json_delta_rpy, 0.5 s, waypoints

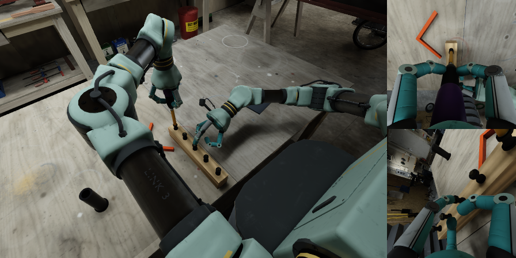R 466 20 96, -1 93 -37, 0 -37 -93, 10, tips 0 -1 147, 17 10 109, -16 10 108. L 594 31 204, 0 0 -100, 50 -87 0, 24, tips 0 18 132, 20 -8 133, -17 -11 132. Base. Camera 151 245 661, 51 -35 -78, -61 -79 -5

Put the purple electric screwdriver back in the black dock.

{"right": {"position": {"x": -0.5, "y": -0.4, "z": -4.1}, "rotation": {"roll": -0.4, "pitch": 0.2, "yaw": 0.0}, "grip": 0.11, "thumb": {"thumb_x": 0.0, "thumb_y": 8.3, "thumb_z": -5.6}, "index": {"index_x": -0.2, "index_y": -0.2, "index_z": -0.1}, "middle": {"middle_x": 0.1, "middle_y": -0.4, "middle_z": 0.3}}, "left": {"position": {"x": 0.1, "y": -0.3, "z": 0.6}, "rotation": {"roll": -0.1, "pitch": 0.1, "yaw": 0.0}, "grip": 0.06, "thumb": {"thumb_x": 0.0, "thumb_y": -9.2, "thumb_z": -5.3}, "index": {"index_x": -14.3, "index_y": 5.6, "index_z": -8.4}, "middle": {"middle_x": 11.6, "middle_y": 8.2, "middle_z": -7.4}}}
